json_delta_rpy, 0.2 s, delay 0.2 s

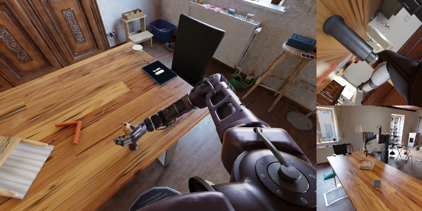R 432 9 124, 59 81 -7, -81 58 -6, 73, tips 12 -3 104, 18 82 105, 3 82 105, -11 82 102, -23 80 90. Base. Head -24 53. Camera 119 -32 685, 55 -24 -80, -41 -91 0

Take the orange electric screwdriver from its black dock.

{"arm": {"position": {"x": 0.7, "y": -0.8, "z": 0.6}}}
